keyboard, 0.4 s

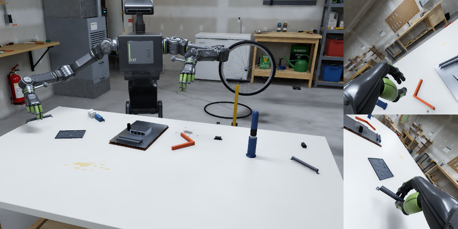R -752 635 1595, 10 99 -14, 57 -17 -80, 9, tips 15 35 124, 24 60 125, 6 60 125, -10 43 56, -22 42 51. L 64 449 1540, -7 94 -33, 19 34 92, 16, tips 15 -32 124, 24 -62 126, 7 -62 125, -10 -40 66, -21 -39 59. Base. Camera 1476, 0 36 93, 100 0 0

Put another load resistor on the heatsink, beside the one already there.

R> d19 r1 s5 i4 e2 l1 x9 L> x1
